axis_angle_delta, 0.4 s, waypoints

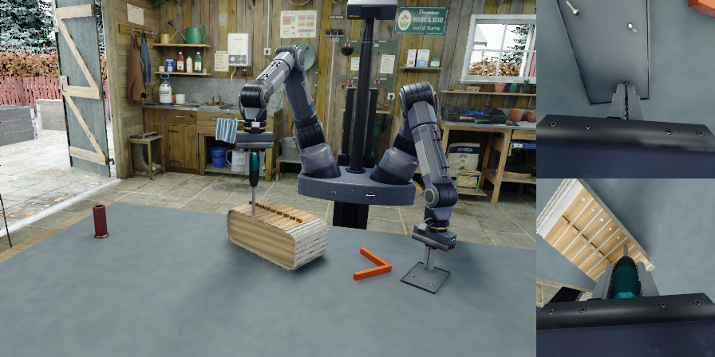R 522 -318 269, 2 2 -100, 36 -93 -1, 31. L 501 229 15, -1 0 -100, -64 -77 1, 2. Base. Camera 1608 -47 567, -94 -20 -28, -21 98 3

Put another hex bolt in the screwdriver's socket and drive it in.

right position: 0.0 0.0 -0.5; rotation: -0.68 -0.70 -0.24 0.2; gripper: 0.0
left position: 0.0 0.0 0.0; gripper: 0.0
